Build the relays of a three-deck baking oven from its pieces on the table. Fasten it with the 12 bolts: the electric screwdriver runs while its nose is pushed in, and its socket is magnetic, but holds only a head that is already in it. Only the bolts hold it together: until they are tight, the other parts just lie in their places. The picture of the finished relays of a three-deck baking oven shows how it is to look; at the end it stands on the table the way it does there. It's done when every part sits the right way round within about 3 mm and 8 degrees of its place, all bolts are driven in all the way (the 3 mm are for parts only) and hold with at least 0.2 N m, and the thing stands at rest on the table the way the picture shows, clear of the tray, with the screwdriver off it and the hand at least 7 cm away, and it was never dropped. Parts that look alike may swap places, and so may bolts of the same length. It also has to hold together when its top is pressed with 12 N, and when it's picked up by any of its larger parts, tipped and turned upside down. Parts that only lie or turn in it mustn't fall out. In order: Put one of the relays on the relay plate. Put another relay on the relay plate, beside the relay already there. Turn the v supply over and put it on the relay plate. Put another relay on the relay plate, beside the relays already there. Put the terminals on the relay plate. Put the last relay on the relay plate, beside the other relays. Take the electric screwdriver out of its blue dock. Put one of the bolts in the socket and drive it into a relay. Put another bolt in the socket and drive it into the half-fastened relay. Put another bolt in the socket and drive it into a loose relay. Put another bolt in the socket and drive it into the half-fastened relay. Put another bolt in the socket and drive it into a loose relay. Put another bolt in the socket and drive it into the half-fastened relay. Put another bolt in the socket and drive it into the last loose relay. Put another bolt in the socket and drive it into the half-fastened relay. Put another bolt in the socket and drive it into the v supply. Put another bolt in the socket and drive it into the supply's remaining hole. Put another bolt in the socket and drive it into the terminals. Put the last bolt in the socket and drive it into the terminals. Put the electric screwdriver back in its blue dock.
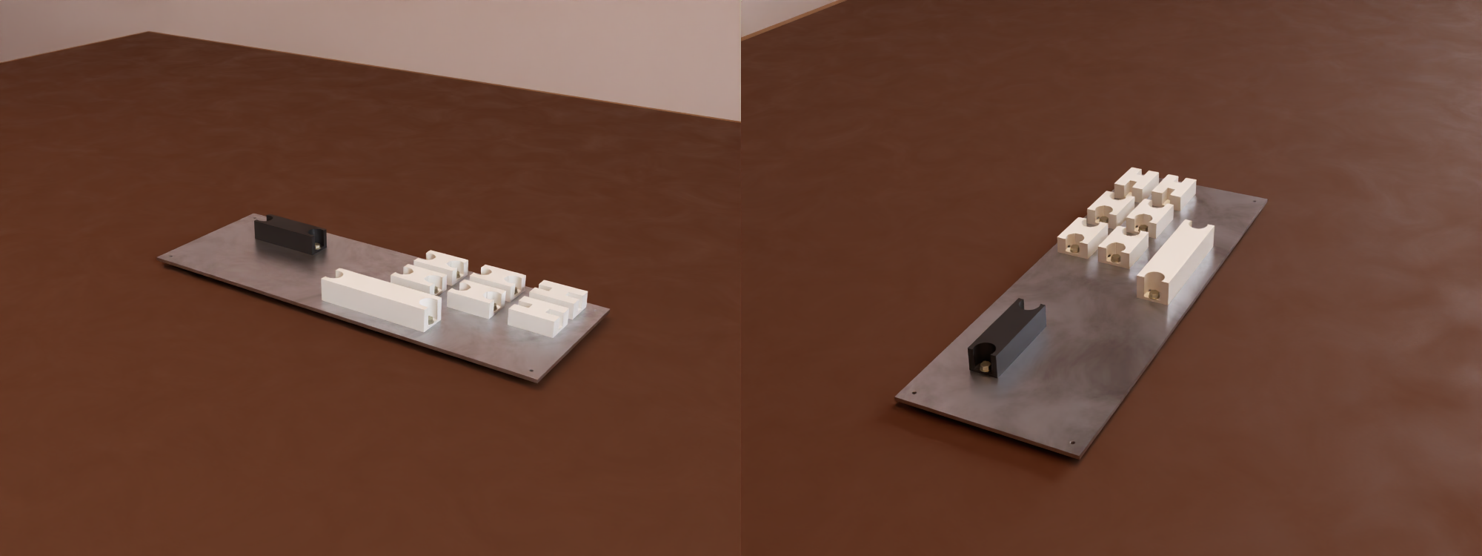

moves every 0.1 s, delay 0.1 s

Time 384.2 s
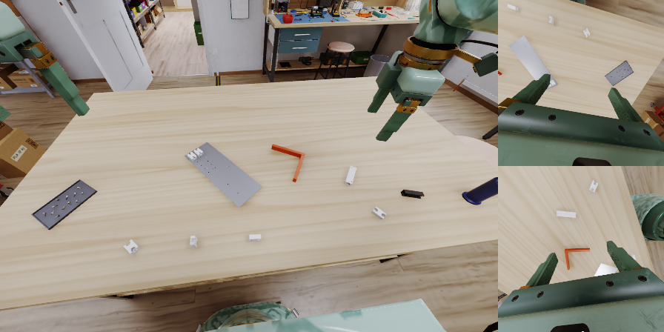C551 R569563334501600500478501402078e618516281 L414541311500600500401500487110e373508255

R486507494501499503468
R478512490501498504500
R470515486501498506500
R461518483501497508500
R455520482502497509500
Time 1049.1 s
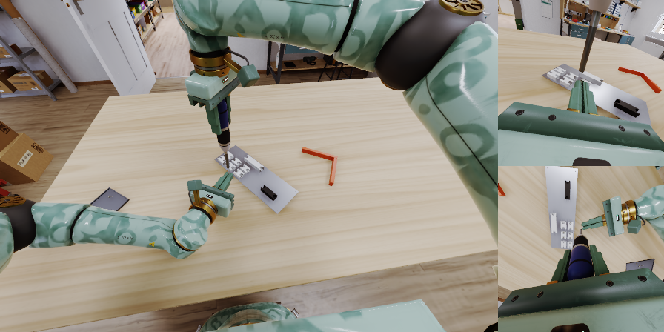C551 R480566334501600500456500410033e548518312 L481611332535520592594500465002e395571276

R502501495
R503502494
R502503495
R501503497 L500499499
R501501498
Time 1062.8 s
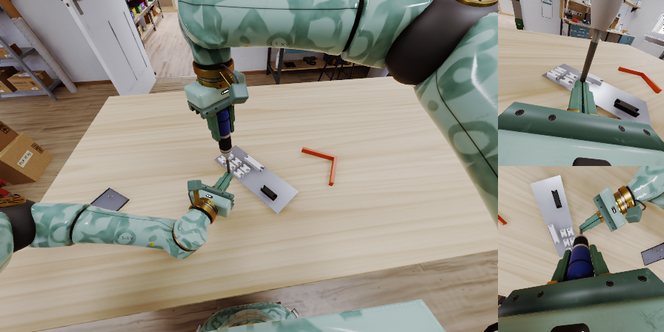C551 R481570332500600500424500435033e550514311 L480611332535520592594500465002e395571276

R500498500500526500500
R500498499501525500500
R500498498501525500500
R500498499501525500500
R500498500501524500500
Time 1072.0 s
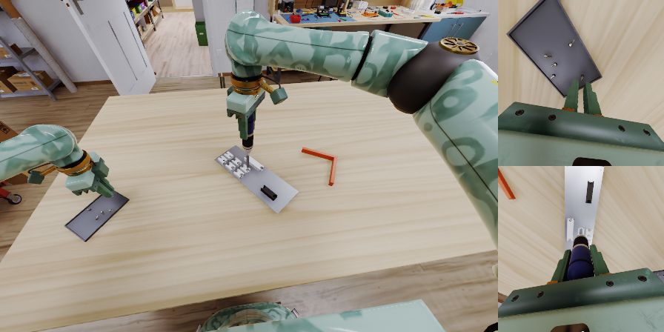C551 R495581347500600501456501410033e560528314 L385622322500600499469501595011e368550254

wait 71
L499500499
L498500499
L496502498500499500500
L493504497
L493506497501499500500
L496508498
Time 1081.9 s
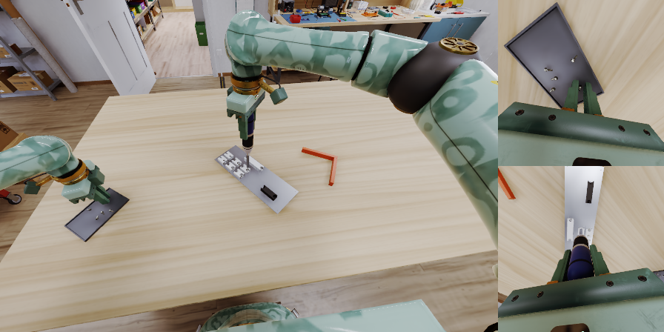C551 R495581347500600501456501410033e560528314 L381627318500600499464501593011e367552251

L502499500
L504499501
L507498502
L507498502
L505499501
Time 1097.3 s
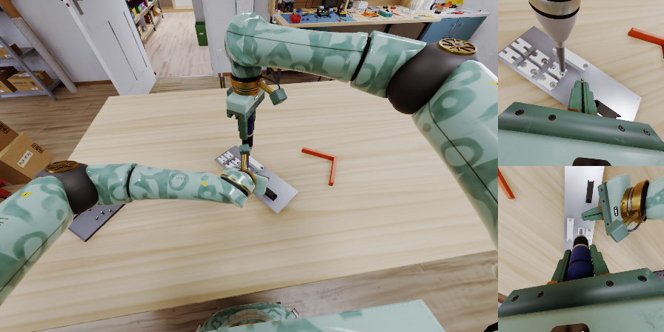C551 R494581347500600501456501410033e559528314 L502620338525571566594500465002e418565291

R500502499
R500503499
R500503500
R500503500
R500503499
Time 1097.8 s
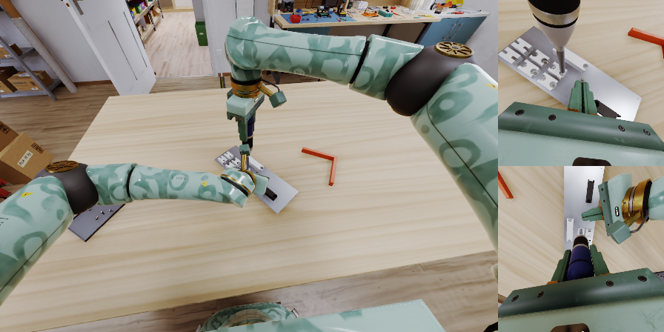C551 R494583347500600501456501410033e559530314 L502620338525571566594500465002e418565291

R500502498
hold
R500499499
R500499500
R500500499
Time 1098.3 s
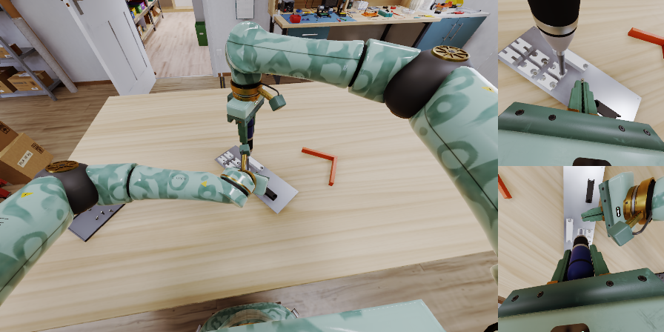C551 R494585347500600501456501410033e559530314 L502620338525571566594500465002e418565291

hold
R501500498
hold
R500499499
R500499500
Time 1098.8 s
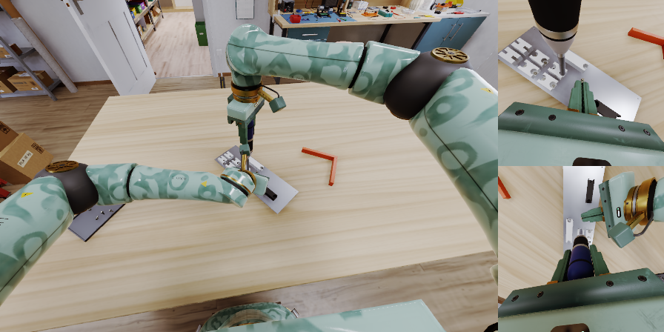C551 R495586346500600501456501410033e560531314 L502620338525571566594500465002e418565291

hold
R500499500
R500499499
R500499499
hold
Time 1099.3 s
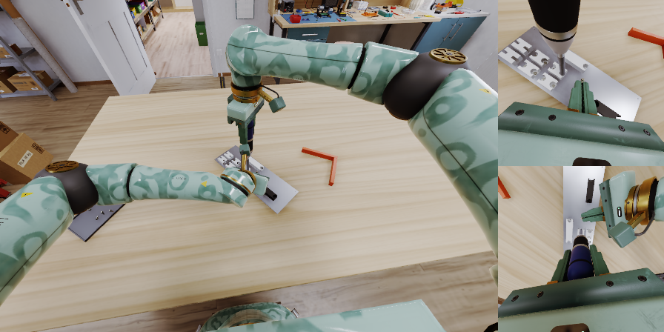C551 R494586346500600501456501410033e560531314 L502620338525571566594500465002e418565291

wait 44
L500500499
L500501499
L500503499
L500505500
R500500499 L500506500
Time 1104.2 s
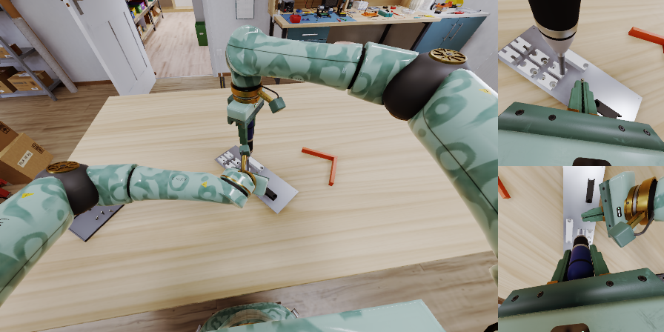C551 R494586347500600501456501410033e560531314 L502621338525571566594500465002e418566290

R500502499 L501506500
R500503499 L501506499
R500504499 L500505499
R500506499 L499504500
R500506499 L499503501
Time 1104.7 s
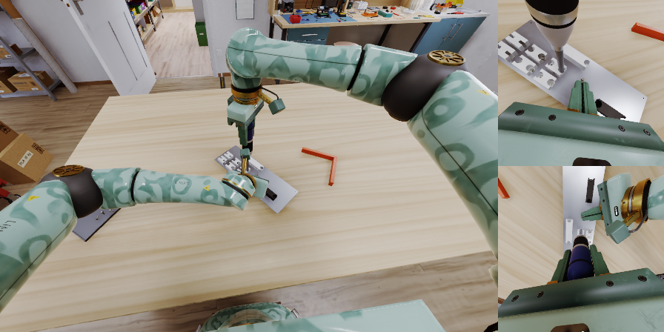C551 R494587347500600501456501410033e560532314 L502624338525571566594500465002e419567290

R501505500 L499503500
R501505500
hold
R500505500
hold
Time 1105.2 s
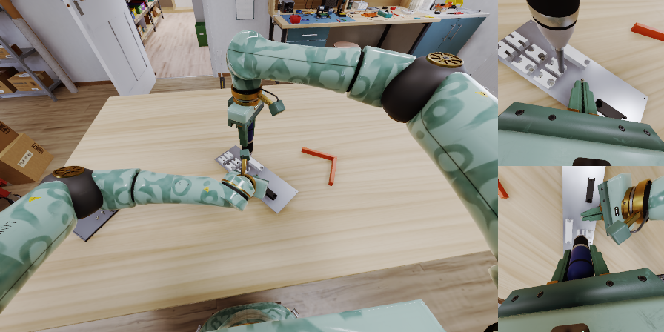C551 R494588347500600501456501410033e560532315 L502624339526570566594500465002e419567290

R500506499
hold
hold
R500506500
hold
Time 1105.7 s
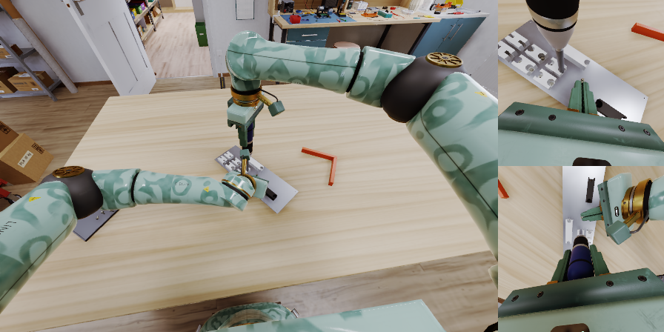C551 R494588347500600501456501410033e559532315 L502624339526570567594500465002e419567290

R500506500
hold
hold
R501506499
hold
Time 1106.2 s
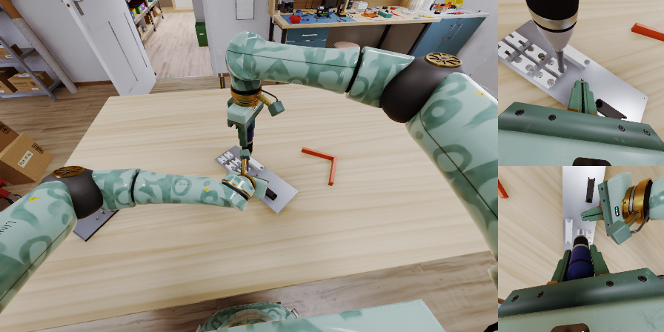C551 R494588347500600501456501410033e560532315 L502624339526570566594500465002e419567290

R500506500
hold
hold
hold
hold
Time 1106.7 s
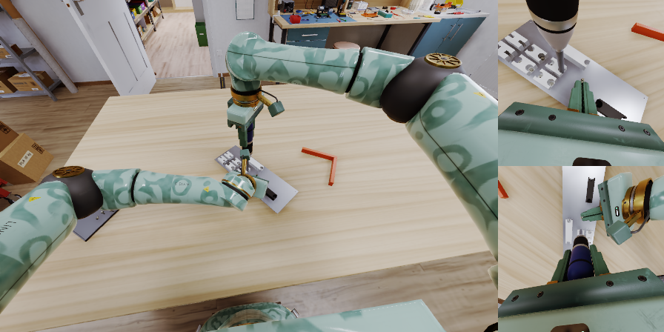C551 R494588347500600501456501410033e559533315 L502624339526570566593500465002e419567290

hold
hold
hold
hold
hold
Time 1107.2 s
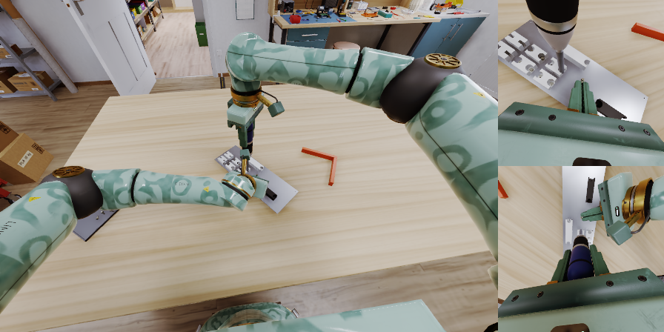C551 R494588347500600501456501410033e559533314 L502624339526570566593500465002e419567290

hold
hold
hold
hold
hold
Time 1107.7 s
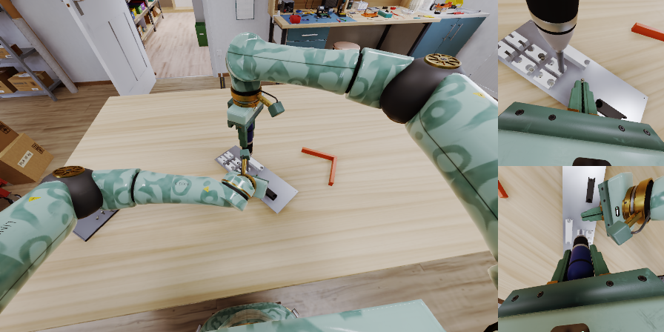C551 R494588347500600501456501410033e559533314 L502624339526570566593499465002e419567290

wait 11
R501503500
R501502500
R501500500
R501497500
R500493500
R500489500
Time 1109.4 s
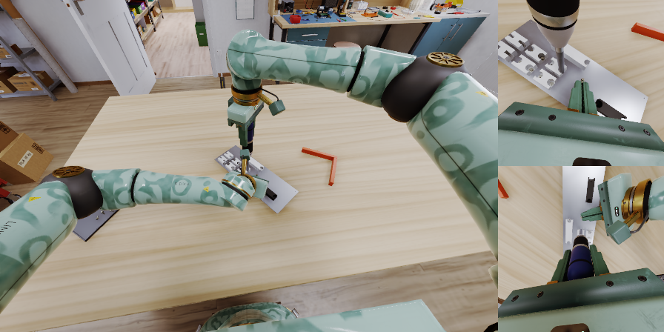C551 R494587347500600501456501410033e560532314 L502624338526570566593499464002e419567290

R499483499
R499483499
R500489500
R500494500 L499501500
R500496500 L499498500
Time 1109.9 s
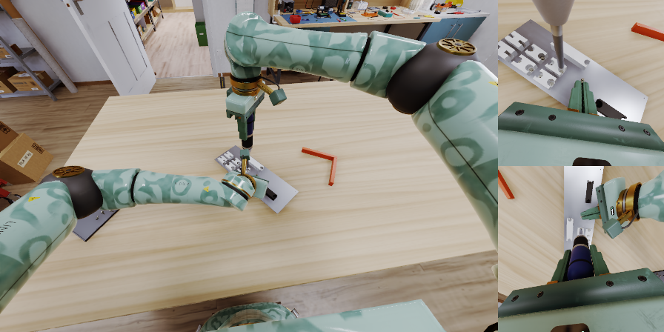C551 R494581347500600501456501410033e559528314 L502624338526570566593499464002e419567290

R500493499 L496493499502500500500
R499487498 L492486498507500498500
R497480497 L486482496512500495500
R494473495 L478481495518500493500
R490471492 L472481493522500491500
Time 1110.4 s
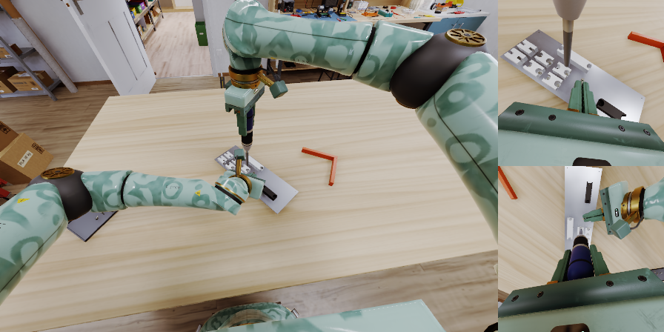C551 R494576346500600501456501410033e559525313 L498619337527563572594500465002e413567288

R485473487 L468483491525500490500
R481479483 L469486491524500491500
R479488481 L475490492518500493500
R480497482 L483494494512500495500
R484502487 L490497496507500497500
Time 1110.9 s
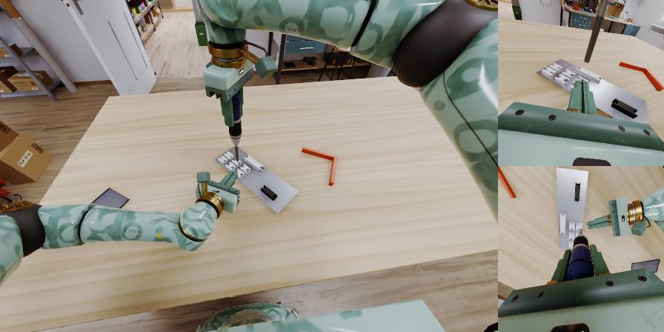C551 R486565339501600501456501410033e553516312 L483612334534527590594500465002e396575275

R488504491 L496499497
R493503495
L500500499
hold
hold
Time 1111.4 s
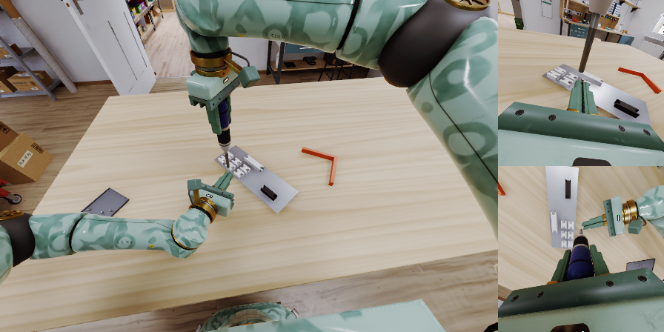C551 R480566335500600501456501410033e549517311 L480611333535521591594499465002e394576272

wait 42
R501499497
R502500496
R502502495500499500500
R502503494500498500500
R501503495
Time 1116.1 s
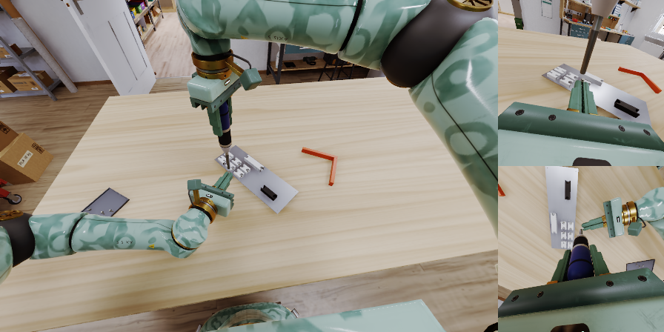C551 R481568334500600501457501410033e550517312 L480611333535521591594499465002e394576272

R500501497
R499501498 L500498499
R499501499
R500501499500502500500
R501501499500506500500
